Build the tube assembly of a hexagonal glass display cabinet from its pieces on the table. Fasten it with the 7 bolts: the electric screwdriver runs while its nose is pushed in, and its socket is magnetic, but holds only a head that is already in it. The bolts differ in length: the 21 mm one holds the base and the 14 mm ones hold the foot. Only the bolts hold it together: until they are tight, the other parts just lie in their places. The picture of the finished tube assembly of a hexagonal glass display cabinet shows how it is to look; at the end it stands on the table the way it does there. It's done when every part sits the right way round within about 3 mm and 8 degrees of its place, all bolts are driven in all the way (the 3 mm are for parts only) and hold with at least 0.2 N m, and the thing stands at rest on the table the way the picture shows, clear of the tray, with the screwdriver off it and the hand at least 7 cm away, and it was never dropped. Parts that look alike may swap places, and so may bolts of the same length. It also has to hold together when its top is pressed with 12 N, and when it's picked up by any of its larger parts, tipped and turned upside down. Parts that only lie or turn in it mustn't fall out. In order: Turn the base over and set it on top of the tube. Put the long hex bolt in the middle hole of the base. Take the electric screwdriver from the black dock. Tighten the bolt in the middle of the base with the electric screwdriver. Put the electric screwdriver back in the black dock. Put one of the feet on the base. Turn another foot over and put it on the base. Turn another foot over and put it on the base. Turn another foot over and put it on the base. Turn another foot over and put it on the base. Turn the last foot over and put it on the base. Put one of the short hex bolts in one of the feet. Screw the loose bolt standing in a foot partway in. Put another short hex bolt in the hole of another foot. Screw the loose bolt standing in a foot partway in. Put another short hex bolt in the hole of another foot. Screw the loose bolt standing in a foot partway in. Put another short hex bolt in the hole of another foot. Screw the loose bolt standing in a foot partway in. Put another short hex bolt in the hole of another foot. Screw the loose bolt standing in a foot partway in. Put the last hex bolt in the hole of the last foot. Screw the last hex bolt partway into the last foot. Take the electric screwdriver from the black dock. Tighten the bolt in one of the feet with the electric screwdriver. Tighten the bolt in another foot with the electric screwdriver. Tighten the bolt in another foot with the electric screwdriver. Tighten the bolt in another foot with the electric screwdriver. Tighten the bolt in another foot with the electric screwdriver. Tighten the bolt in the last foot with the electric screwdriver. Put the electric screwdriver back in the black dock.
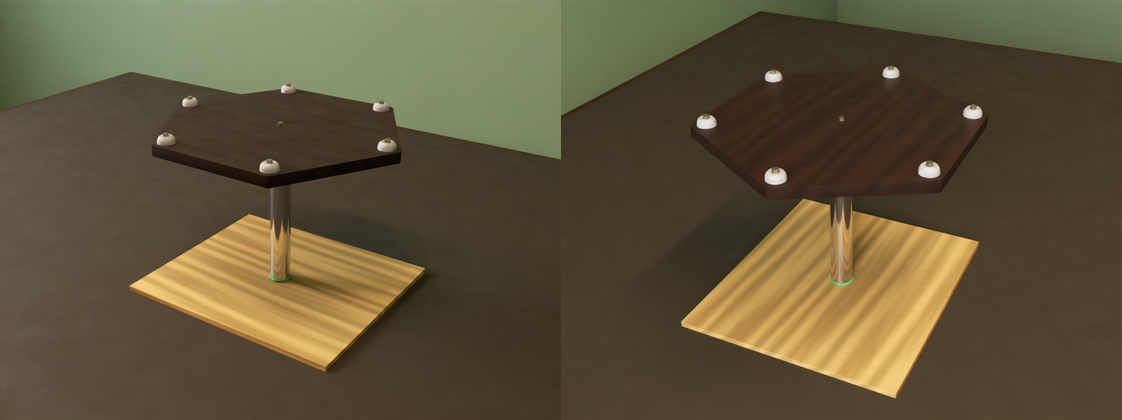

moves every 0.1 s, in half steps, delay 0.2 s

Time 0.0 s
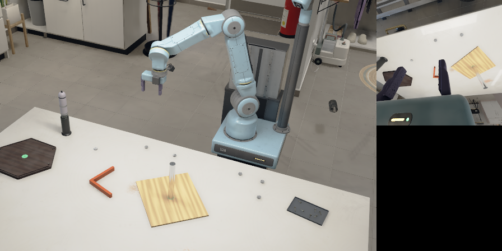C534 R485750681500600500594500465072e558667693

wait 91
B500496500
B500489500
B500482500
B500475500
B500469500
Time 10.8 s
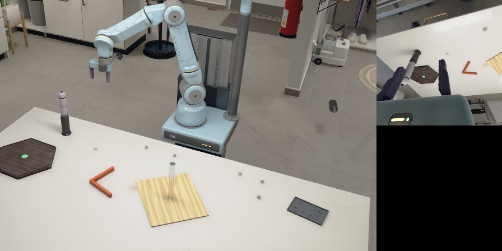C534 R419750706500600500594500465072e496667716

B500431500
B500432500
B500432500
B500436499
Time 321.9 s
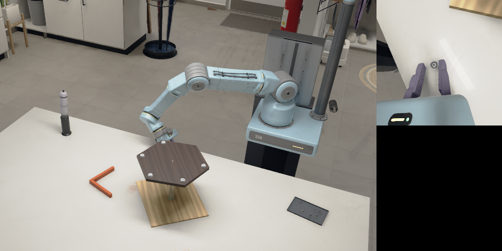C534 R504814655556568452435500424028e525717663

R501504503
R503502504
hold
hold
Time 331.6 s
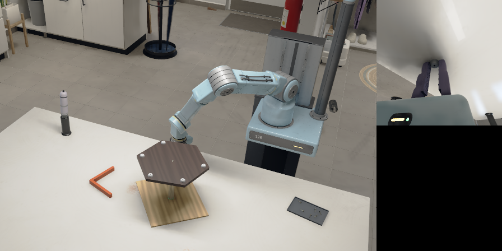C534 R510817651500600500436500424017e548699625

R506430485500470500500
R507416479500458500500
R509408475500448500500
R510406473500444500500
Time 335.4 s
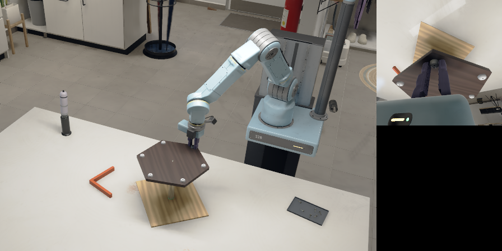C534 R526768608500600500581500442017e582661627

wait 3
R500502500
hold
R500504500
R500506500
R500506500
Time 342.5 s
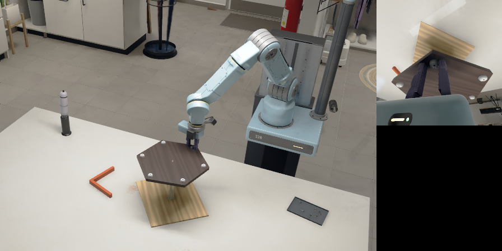C534 R526769608500600500581500442026e582661626

R504496497
R504492497
R501488498500500500486
R508480498501496498500
R520474493504494497500
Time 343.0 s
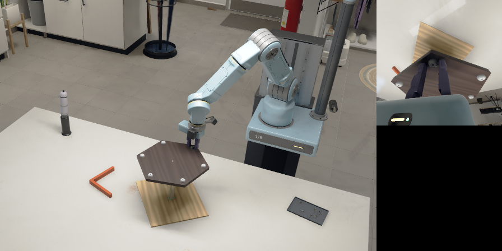C534 R526768607500600500581500442026e583661627

R542478482509490496500
R561484472513486493500
R579492463514480491500
R590498460516478491500
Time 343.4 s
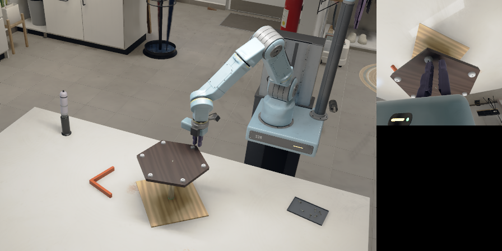C534 R531763605502600503584500445012e587658627

R598500458518476492500
R595500458520478493500
R593500462520478493500
R595500458520476493500e557514470
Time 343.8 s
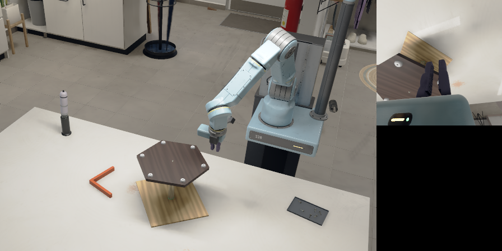C534 R550762597507599516591500459012e598658622

R593502459519476494500
R592506464519476494500
R588516472519478494500
R586526480520478497500
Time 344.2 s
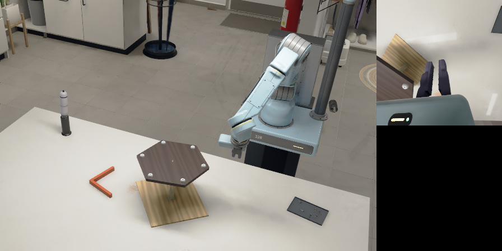C534 R570762588507595531597500476012e610660616

R584542491522476498500
R582554499521476500500
R580560503521476500500
R581560505521478500500e560550464
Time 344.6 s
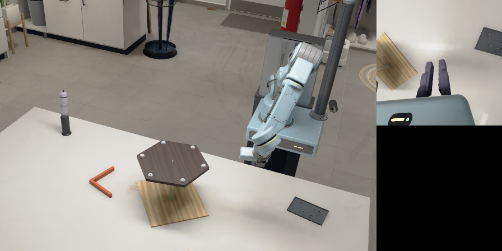C534 R589767583503589546600500493011e620666609

R579560506520478502500
R577558505519478503500
R578560503519476503500
R581560505519476503500
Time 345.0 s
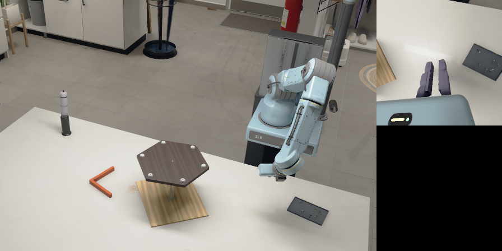C534 R606781584493580559599500511012e632677601

R579560506519478506500
R577558505519478506500
R578560503518478505500
R575560504517478507500
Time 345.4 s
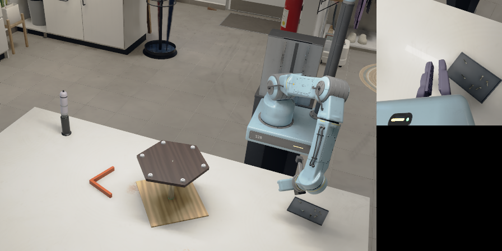C534 R623793585480571568596500528012e646691596

R564554503515480506500
R549548502512484504500
R531536501507492504500
R515526501504496502500
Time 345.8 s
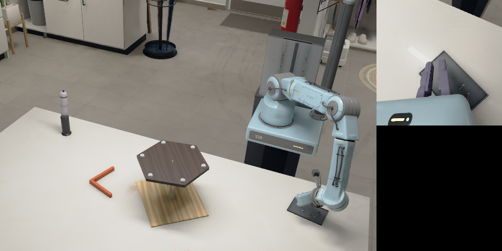C534 R639806585465560572590500543012e659707594

R506512501
hold
hold
hold
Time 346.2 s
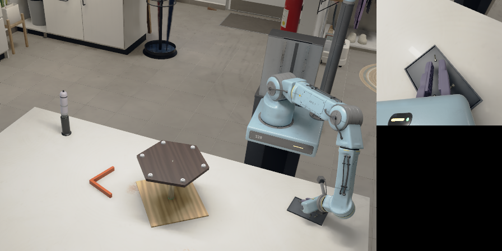C534 R644812586461557572588500547012e663715593

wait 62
R497502501
R493504505500496500500
R487508511500492500500e512500504
R484510516500490500500
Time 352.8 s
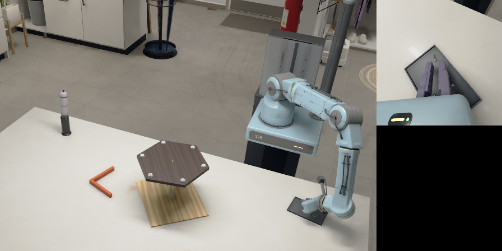C534 R644812585461557572588500547012e663714593

R484512516500492500500
R491512509
R496508503500498500500
hold
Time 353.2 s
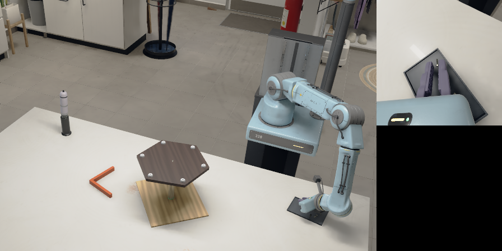C534 R640814588457557570585500552012e664714594

hold
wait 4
R500502500
hold
R500504500
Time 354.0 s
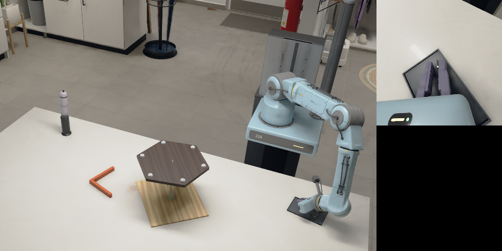C534 R640815589457557570585500553012e664715594

R500506500
R500506500
R500504500
R500500500
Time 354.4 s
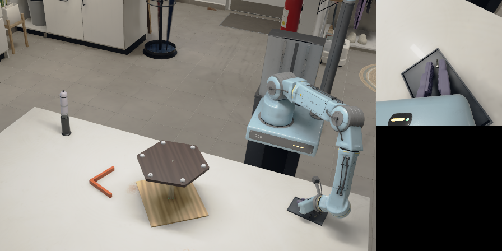C534 R640816589457557570585500553011e664716594

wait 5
R500500500500500500488
hold
hold
R498500499
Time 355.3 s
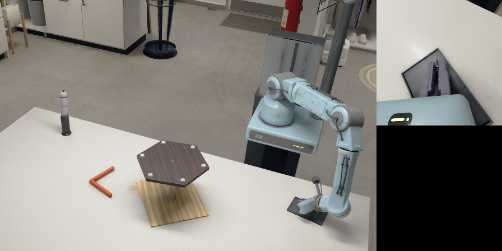C534 R640816589457557570585500553006e664716594

hold
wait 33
R500498500
R500492500
R497484501500498500500
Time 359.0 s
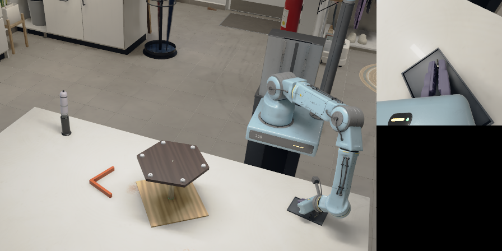C534 R640816589457557570585500553006e664716594

R485474499496494498500
R470466497494492494500
R448458495490486490500
R430454491486480488500
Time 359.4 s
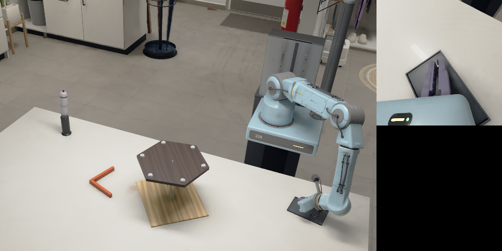C534 R639813589455558568584500555006e664712594

R414452490484476484500
R410456490483474482500
R408458489483472482500
R409458492485472481500
